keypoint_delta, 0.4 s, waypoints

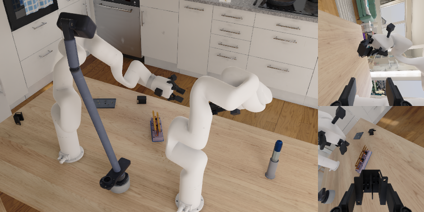R 292 1029 1369, -75 55 38, 66 59 45, 54. L 104 988 1425, 87 20 -44, 10 -97 -24, 54. Camera 1240, 0 60 80, 100 0 0

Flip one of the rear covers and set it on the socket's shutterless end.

R450505497497391533438420503 L511507498490454498520454497
